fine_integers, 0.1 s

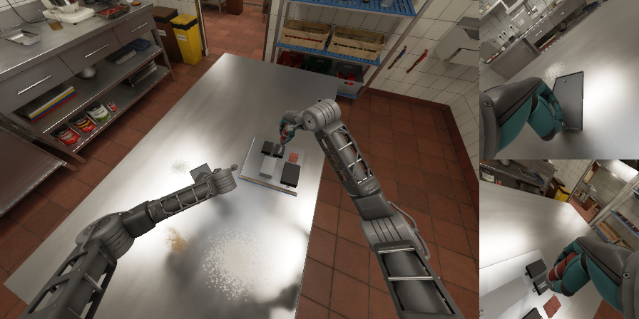R 660 -188 963, -3 1 -100, 98 20 -3, 27, tips 16 24 124, 23 66 125, 6 67 125, -10 44 56. L 515 144 776, 1 1 -100, -45 -89 -2, 0, tips 18 -39 106, 19 -52 108, 7 -44 69, -10 -42 61. Base. Head 0 58. Camera 228 0 1476, 52 0 -85, 0 -100 0
66003,-18807,96324,-19728,-24084,183,2717,1550,2394,12410,2284,6567,12524,630,6655,12538,-1017,4359,5580,51549,14410,77571,-30417,7181,-76,0,1823,-3895,10628,1930,-5185,10811,663,-4405,6872,-990,-4153,6120,0,0,0,13,10191

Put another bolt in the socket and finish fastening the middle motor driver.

66039,-18816,96452,-19725,-24095,183,1189,1761,5499,11308,2150,5101,12020,632,5243,12009,-1015,4359,5581,51350,14409,77571,-30288,7711,-80,0,1871,-4075,10524,1967,-4993,10719,661,-4409,6889,-989,-4152,6129,0,0,0,12,10201
